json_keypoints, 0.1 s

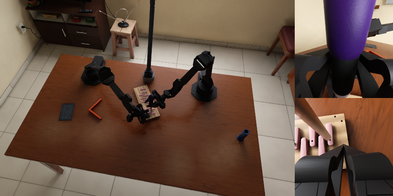R 389 70 29, -23 54 -81, 91 41 1, 0. L 376 55 186, 60 -80 0, -80 -60 0, 29. Camera 1114 200 1395, -54 -10 -83, -18 98 -1
{"right": {"points": [416.8, 5.5, 126.0, 379.5, 65.9, 28.8, 397.7, 74.1, 29.0]}, "left": {"points": [304.1, 150.9, 186.3, 356.5, 40.2, 186.2, 396.0, 69.9, 186.1]}}

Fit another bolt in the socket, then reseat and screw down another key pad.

{"right": {"points": [416.7, 5.5, 126.1, 379.5, 65.8, 28.8, 397.7, 74.0, 29.0]}, "left": {"points": [303.1, 152.2, 183.8, 359.5, 44.4, 183.8, 391.0, 68.1, 183.7]}}
